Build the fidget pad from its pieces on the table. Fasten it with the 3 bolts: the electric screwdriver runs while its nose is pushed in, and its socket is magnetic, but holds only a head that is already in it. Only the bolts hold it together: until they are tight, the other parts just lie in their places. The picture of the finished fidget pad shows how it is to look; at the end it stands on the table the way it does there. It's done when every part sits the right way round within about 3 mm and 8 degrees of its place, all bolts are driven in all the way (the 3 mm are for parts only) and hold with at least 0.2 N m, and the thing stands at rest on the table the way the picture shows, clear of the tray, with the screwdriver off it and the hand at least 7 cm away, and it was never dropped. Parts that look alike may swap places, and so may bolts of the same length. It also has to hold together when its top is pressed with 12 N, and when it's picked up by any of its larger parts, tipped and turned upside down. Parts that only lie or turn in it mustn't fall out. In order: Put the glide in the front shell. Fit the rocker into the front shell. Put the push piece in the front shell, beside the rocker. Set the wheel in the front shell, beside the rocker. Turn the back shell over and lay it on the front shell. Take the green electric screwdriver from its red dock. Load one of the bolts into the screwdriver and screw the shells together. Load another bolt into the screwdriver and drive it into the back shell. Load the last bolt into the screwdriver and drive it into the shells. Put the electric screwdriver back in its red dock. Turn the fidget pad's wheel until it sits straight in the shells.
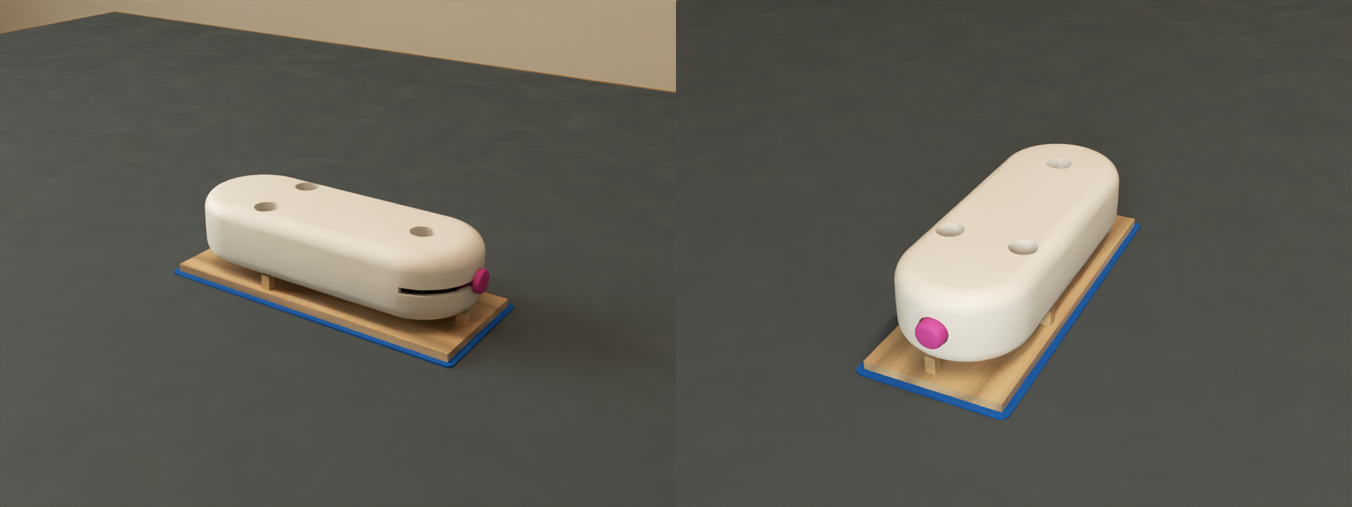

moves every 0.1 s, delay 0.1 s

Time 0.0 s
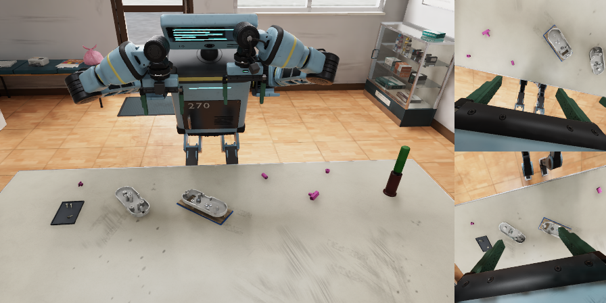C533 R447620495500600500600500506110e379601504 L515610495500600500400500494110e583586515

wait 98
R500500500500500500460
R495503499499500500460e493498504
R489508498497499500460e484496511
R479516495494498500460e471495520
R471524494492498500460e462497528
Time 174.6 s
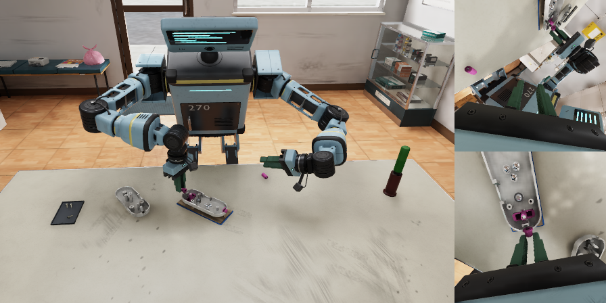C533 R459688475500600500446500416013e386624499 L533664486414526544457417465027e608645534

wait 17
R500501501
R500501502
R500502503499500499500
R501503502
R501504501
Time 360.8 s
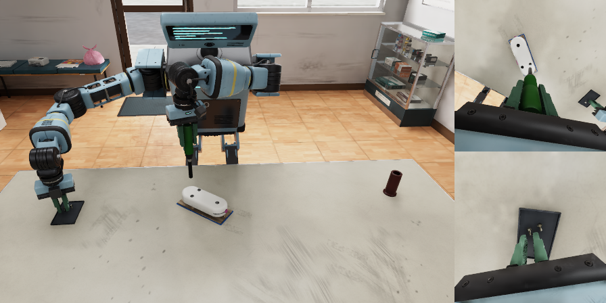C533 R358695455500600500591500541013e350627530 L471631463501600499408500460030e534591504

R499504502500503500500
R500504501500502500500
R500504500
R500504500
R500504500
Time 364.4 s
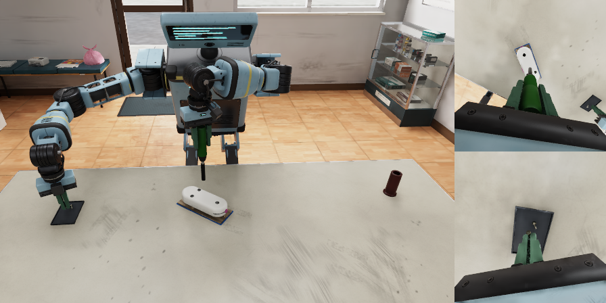C533 R362691455504600500587497549003e350626531 L484630458501600499408500460030e543591503

R526497500498474490500 L520497494
R528497500497473490500 L510498497
R529496500496474490500 L503499499e502496501
R528497500495474490500
R529497500494474490500
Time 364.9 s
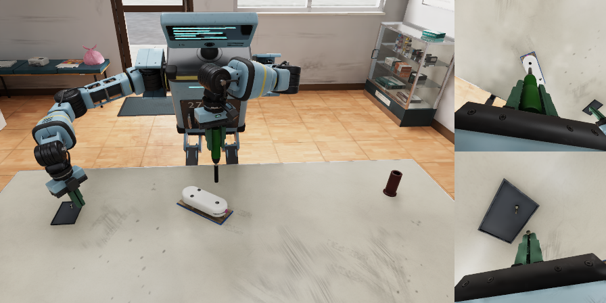C533 R376689455521598501554488583003e350627530 L493629454501600500408500460030e550591503

R528497500493475490500
R528496499492475490500
R528495499491475490500
R528495500490476490500
R528495501489476489500
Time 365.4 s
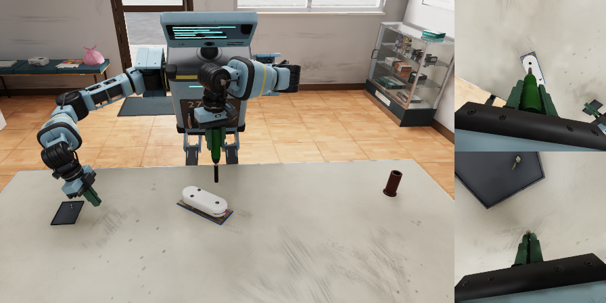C533 R392687454538592502508495600003e352629528 L493629454501600499408500460030e550591503

R528494501489476489500
R528494501488477490500
R528495501487477490500
R527496500486478489500
R527496499485478489500
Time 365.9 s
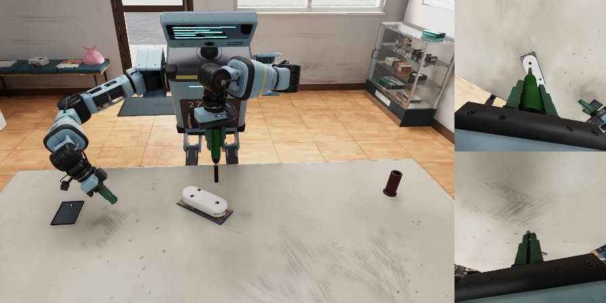C533 R407684455554584503466519592003e354633527 L493629454501600499408500460030e550591504

R528495499484479490500
R528494501484480490500
R528494501484480489500e504506496
R528495500483480489500
R528495500481481489500
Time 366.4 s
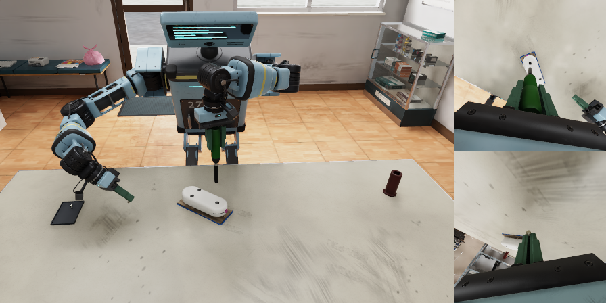C533 R422682455568573504442551563003e357637525 L493629454501600499408500460030e550591503

R528495500481483489500
R527497501481484489500
R527497501480484489500
R527496501479484489500
R527494500478485489500
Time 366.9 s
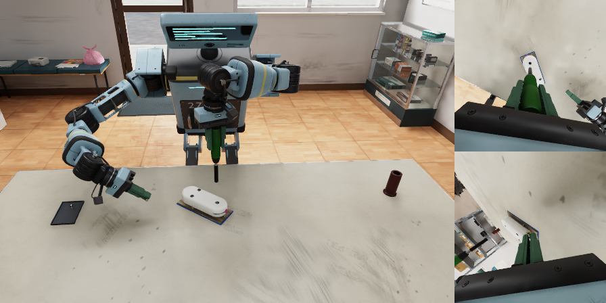C533 R437679455580559505441578519003e361643523 L493629454501600499408500460030e549591503

R527494499478486489500
R527494499478487489500
R527495499477488489500
R527496500477488489500
R527496501477489489500
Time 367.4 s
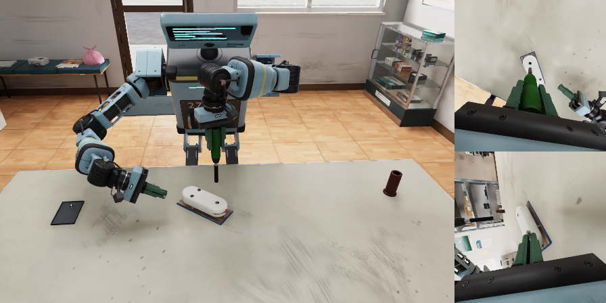C533 R451676454590544505459586470003e368652521 L493629454501600499408500460030e549591503

R527496501476490489500
R527495500475492489500
R526495499475492489500
R526496500475493489500
R526496500475494489500
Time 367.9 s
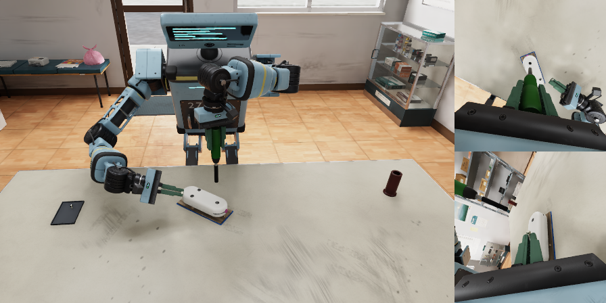C533 R466674454596528506484569429003e377661520 L493629454501600499408500460030e549591503

R526496499475495489500
R527494499475495489500
R527495501474496489500
R526494501475498489500
R524494501478499490500
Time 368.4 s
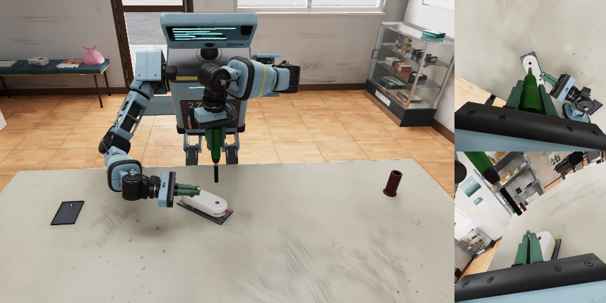C533 R480671454599511506503529404003e389669519 L493629454501600499408500460030e549591503

R524493500482499492500
R522494500488499495500
R519496501494500498500
R513498502
R508499502
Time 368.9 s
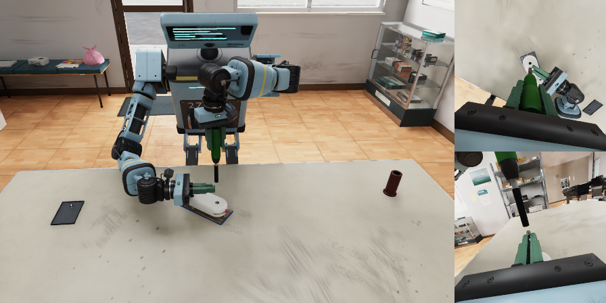C533 R493668454600500506506501400003e400673518 L493629454501600499408500460030e549591503

R504499501
hold
hold
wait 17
R500500500500500500509
R500498500
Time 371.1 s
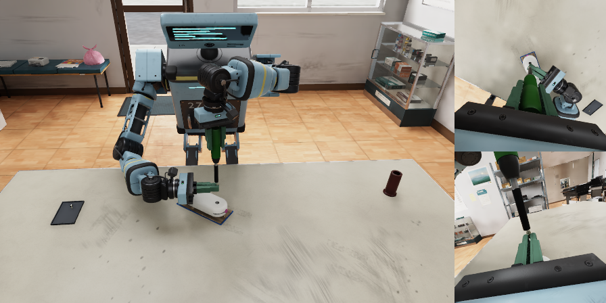C533 R495668455600500506506501400003e401673518 L493629454501600499408500460030e549591503

R501496500
R500494500
R500495500500500500509
R499496500
R500495500
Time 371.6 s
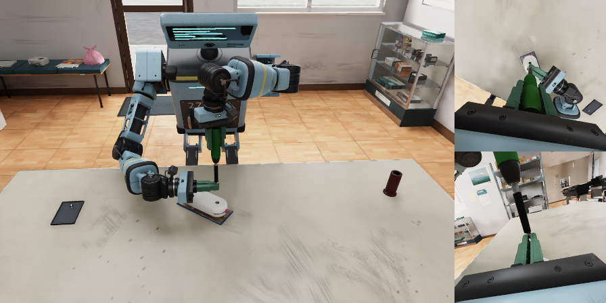C533 R495666455600501506506501400004e401673518 L493629454501600499408500460030e549591504

R500495500
R501495500
hold
R500497500
hold
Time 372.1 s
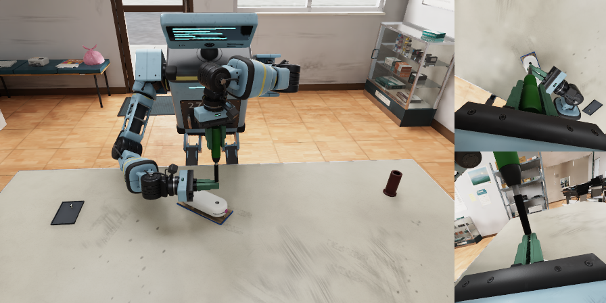C533 R495665455600501506506501400004e400672517 L493628454501600499408501460030e549591504

hold
hold
hold
hold
hold
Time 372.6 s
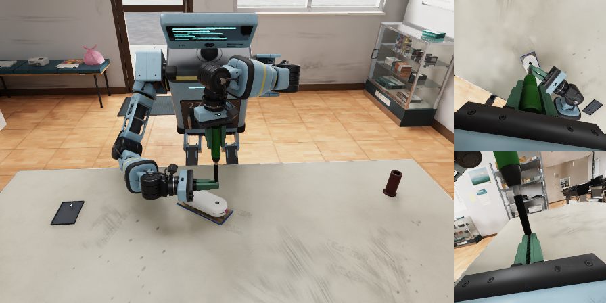C533 R495665455600501506506501400004e400672517 L493628454501600499408501460030e549591504

hold
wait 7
R500499500500500499490
R498500501
R496502501
R496500500
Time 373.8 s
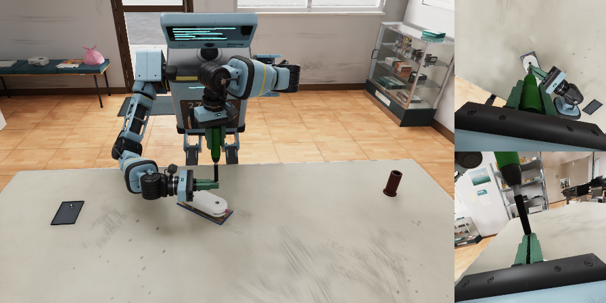C533 R494665455600500506506501400003e400673518 L493628454501600499408500460030e549591504

R498497499
R500495500
R501494500
R500493500
R500493500
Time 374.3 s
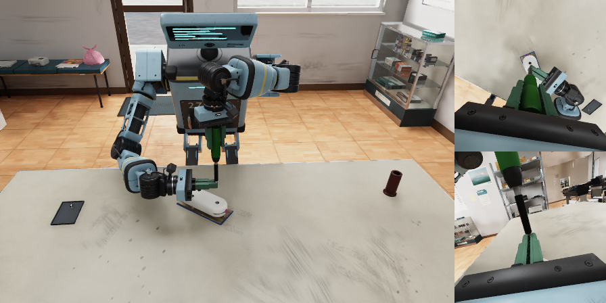C533 R494664455600501506506501400003e399672517 L493628454501600499408500460029e549591504

hold
hold
hold
R500498500
R499501500
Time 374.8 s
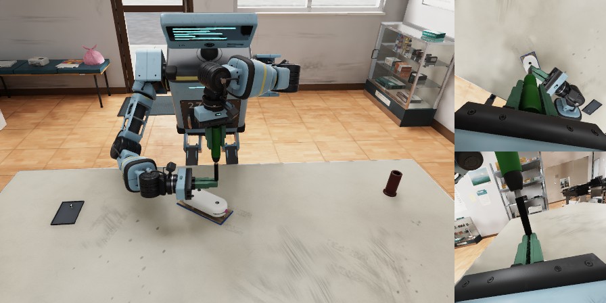C533 R494663455600501506506501400004e399672517 L493628454501600499408500460030e549591504

R499504501
hold
hold
R500500500
hold
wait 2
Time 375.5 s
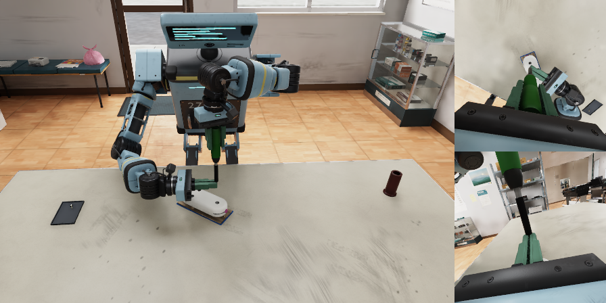C533 R494664455600500506506501400002e399672518 L493629454501600499408500460030e549591504

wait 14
R500499500500500500519
hold
hold
hold
hold
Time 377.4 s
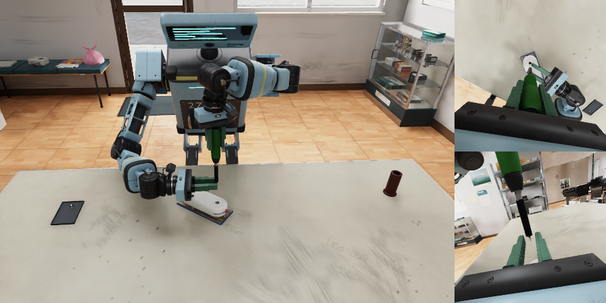C533 R494664455600500506506501400021e399672518 L493629454501600499408501460030e549591503

hold
R501502500
hold
R501502500
R500504500
R500508500500499501500
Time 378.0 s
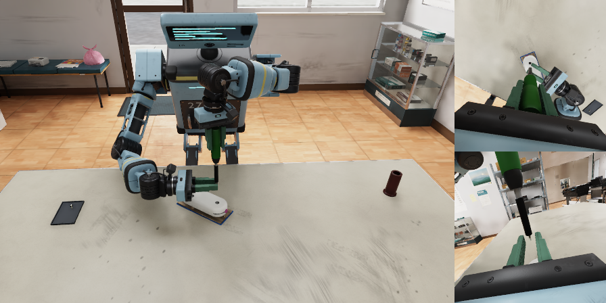C533 R494665455600500506506501400021e400673518 L493629454501600499408500460030e549591503

R500513500499499505500
R501517500499500510500 L500501500
R501520499499500517500 L501505500500500501500
R501522500498500523500 L503510500500500502500
R500521499498500524500 L505515500500500503500
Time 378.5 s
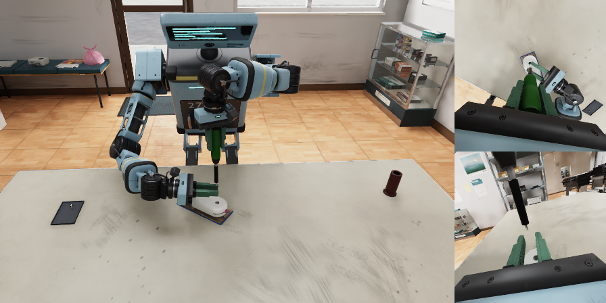C533 R494673454598519507507501400021e397668514 L493631454500600499408500460030e551593503

R499520500498500523500 L505518500500500504500
R498516500498500518500 L506521500500500504500e518511500
R499513500499500511500 L507522500500500504500
R500510500500500506500 L507521501500500504500
R500508501 L505520501500500503500
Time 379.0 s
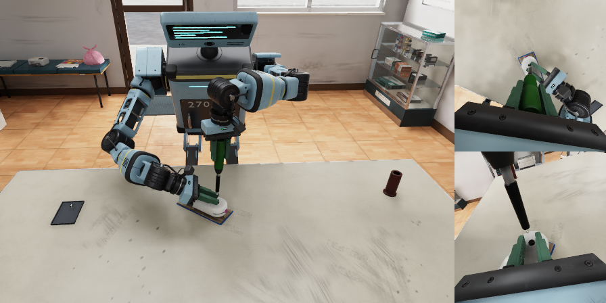C533 R494682454588548506507500400021e396661510 L496640454494600499408494460030e558598503

R500506500 L503517501499500502500
R499507500 L500516500
L499512500
L499508500
L499504499
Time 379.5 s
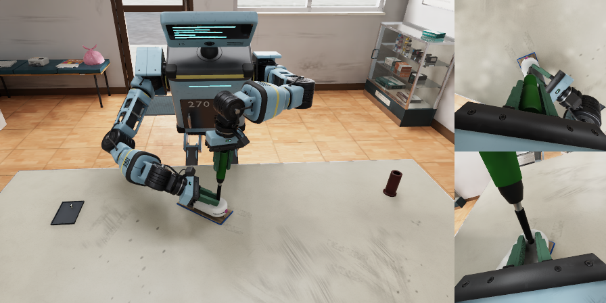C533 R494682454587549506507500400021e396660510 L497650455490600498409491460030e563604502

hold
hold
hold
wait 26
L500501499
L499502499501500500500
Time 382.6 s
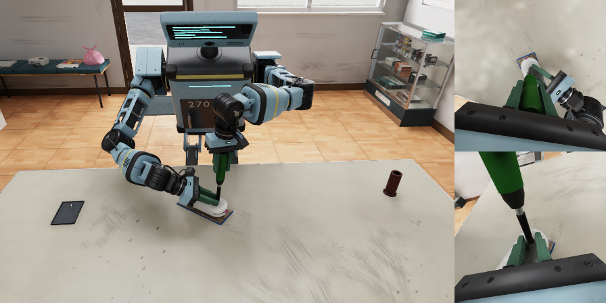C533 R494682454587549506507500400021e396661510 L497651455490600498409491460030e563605502

L499502499
L499501499
L500501499
L500502500
L501501500
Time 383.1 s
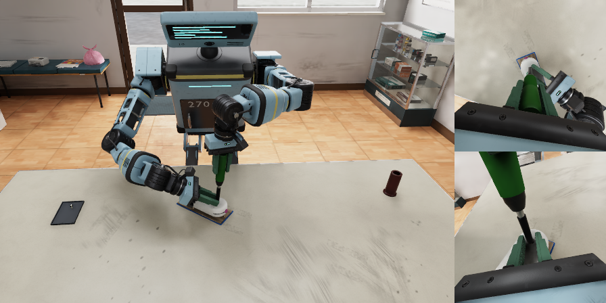C533 R494682454587549506507500400021e396661510 L496652454490600499409491460030e562605502

L502502500
L502502500
L502502500500500500500
L502502500500500499500
L501502499501500498500
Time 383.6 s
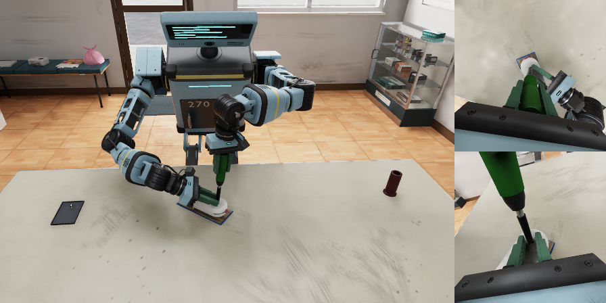C533 R494682454587549506507500400021e396660510 L497652455489599498409490460030e563605502

L498503499501500496500
L495503499501500494500
L494503498501500494500
L495503498501500494500
L495504498500500495500
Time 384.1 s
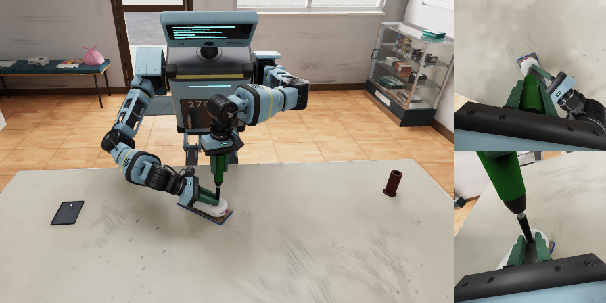C533 R494682454587549506507500400021e396660510 L495652454496600500408496460030e558604502

L496505499500500496500
L497504499
Le498497500
L500504499
L500504500
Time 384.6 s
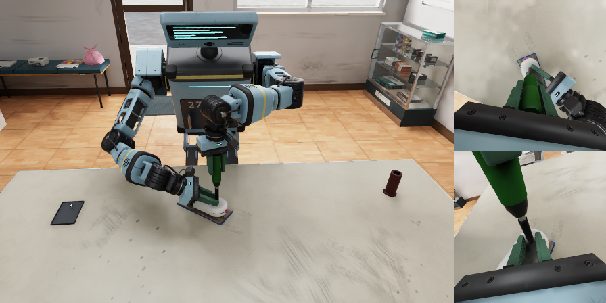C533 R494682454587549506507500400021e396661510 L493653454500600499408500460030e554603501

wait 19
L500503500
L500504500
L500505500
L500506500
L500507500
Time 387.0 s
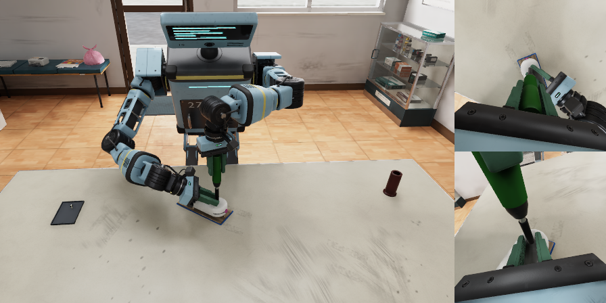C533 R494682454587549506507500400021e396661510 L493653454500600499408500460030e554603501

L500507501
hold
L499503500
L500503500
L500504500
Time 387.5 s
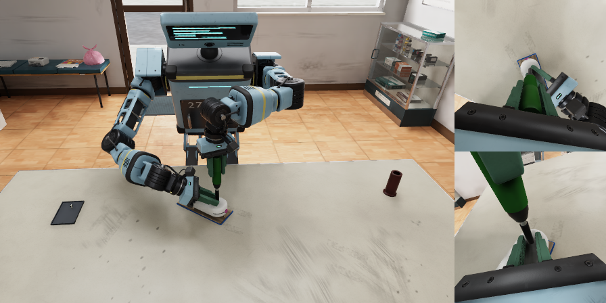C533 R494682454587549506507500400021e396661510 L493654454501600499408500460030e554604501

hold
hold
hold
L501504499
hold
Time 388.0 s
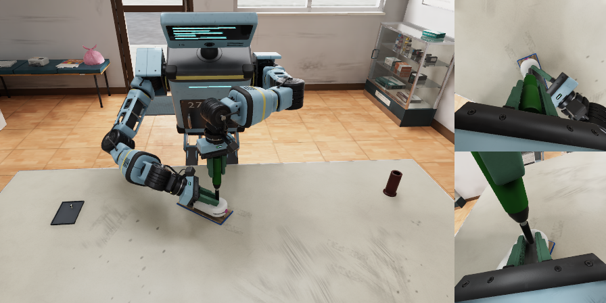C533 R494682454587549506507500400021e396661510 L493655454501600499408500460030e554604501

L501505499
L500505500
hold
hold
hold
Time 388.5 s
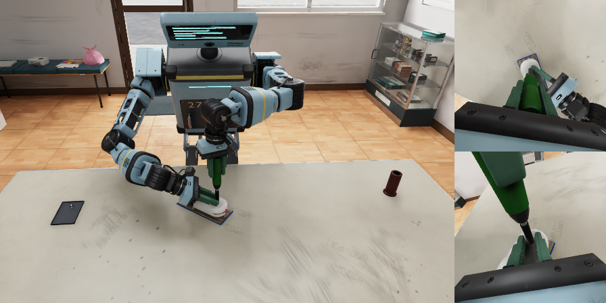C533 R494682454587549506507500400021e396661510 L493655454500600499408500460030e554604501

hold
L500505500
hold
hold
hold
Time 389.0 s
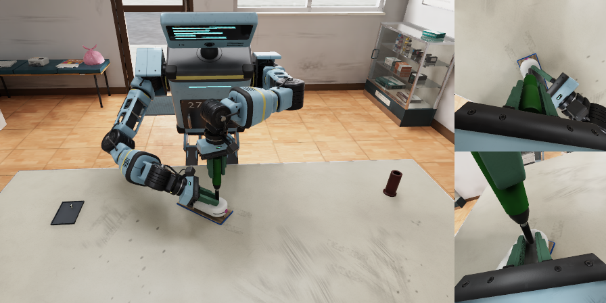C533 R494682454587549506507500400021e396661510 L493655454501600499408500460030e554604501

hold
hold
hold
hold
L500505499
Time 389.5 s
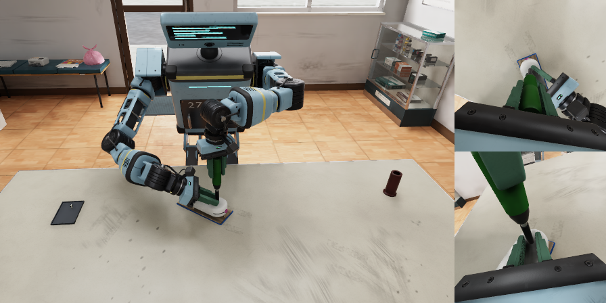C533 R494682454587549506507500400021e396661510 L493655454501600499408500460030e554604501

hold
L501505499
hold
hold
L500505500
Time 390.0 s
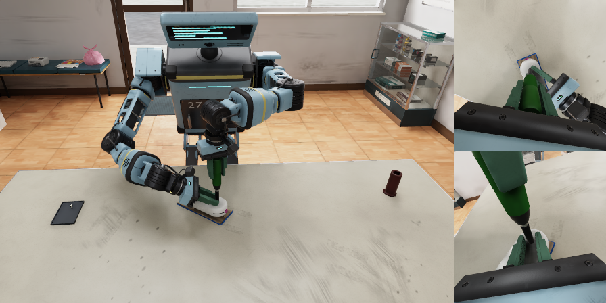C533 R494682454587549506507500400021e396661510 L493656454500600499408500460030e554605501

hold
hold
L501505499
hold
hold
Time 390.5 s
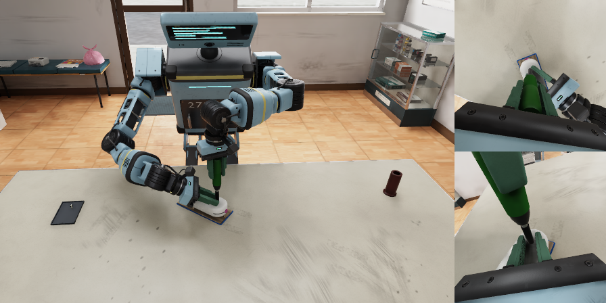C533 R494682454587549506507500400021e396661510 L493656454500600499409500459030e554605501

hold
L500505499
hold
hold
hold
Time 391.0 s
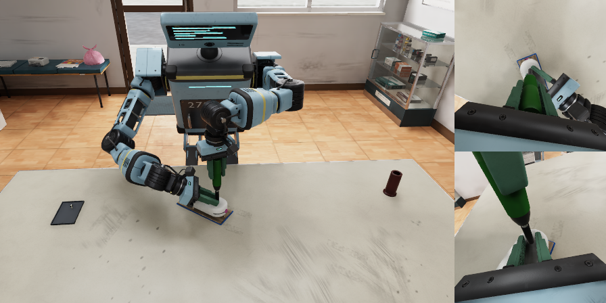C533 R494682454587549506507500400021e396661510 L493656454500600499408500460030e554605501

hold
hold
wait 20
L500504500
L500503500
L500501500
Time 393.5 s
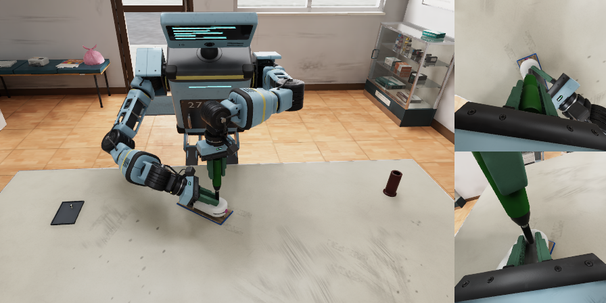C533 R494682454587549506507500400021e396661510 L493656454501600499408500460030e554605501

L499499500
L500498500
L500497500
L500494500
L500492500
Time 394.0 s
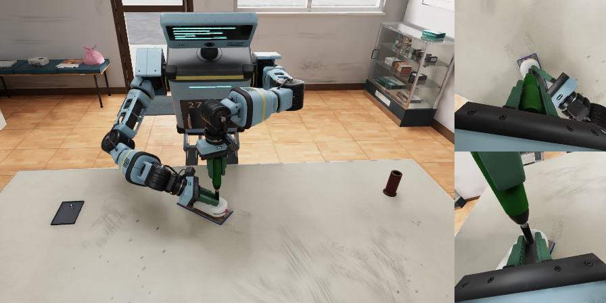C533 R494682454587549506507500400021e396661510 L493655454501600499408500460030e554605501

L500491500
L500493499
L499493499
L500492500
L500492500
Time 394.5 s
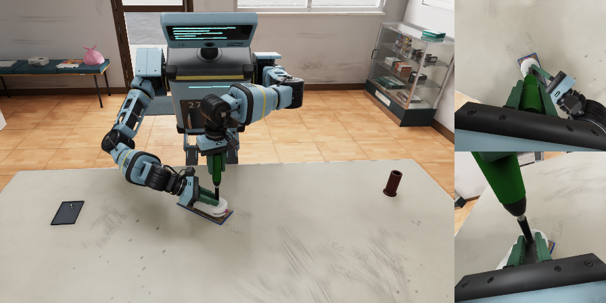C533 R494682454587549506507500400021e396661510 L493651454501600500408500460030e554603501

L500493499
L500496499
L500498499
hold
hold
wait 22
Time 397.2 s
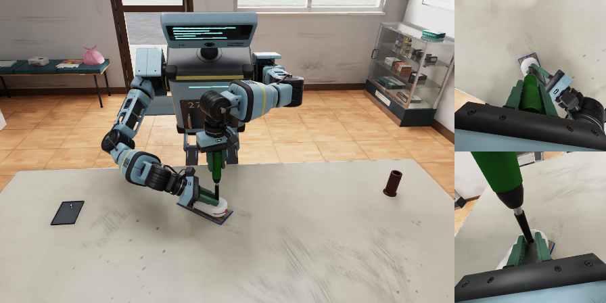C533 R494682454587549506507500400021e396661510 L493649454501600500408500460030e553602501

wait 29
R500506501 L500497499
R500504501 L500492499
R498499501 L500485499
R493493499 L500478499
R487485498 L501472500e496483503
